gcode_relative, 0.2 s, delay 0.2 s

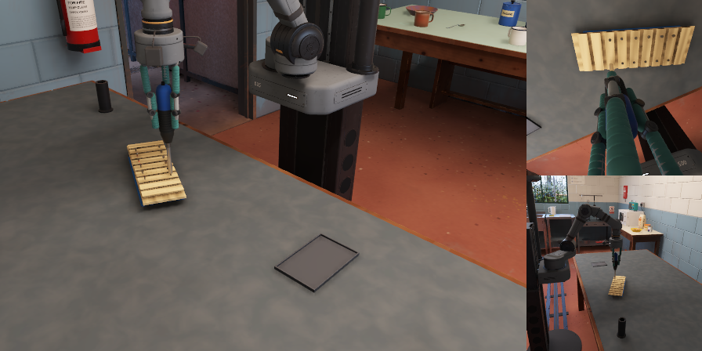R 507 34 175, 1 1 -100, 26 -97 -1, 34. Base. Camera 1081 915 612, -62 -61 -49, -71 71 1

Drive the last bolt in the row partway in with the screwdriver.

G91 G1 X0.0 Y0.0 Z-1.2 A0.0 B0.0 C0.0 S20.3
